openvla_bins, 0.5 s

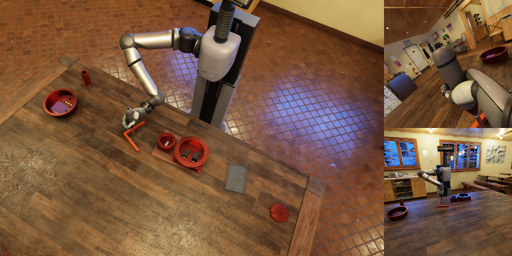R -297 -5 1134, -19 92 -34, -98 -20 2, 0, tips 14 41 100, 18 47 105, 4 46 104, -11 46 104. Base. Camera 1168, 10 -51 -85

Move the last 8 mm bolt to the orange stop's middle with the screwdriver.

116 136 136 128 128 128 0 128 128 128 128 128 128 128 128 128 128 128 128 128 128 128
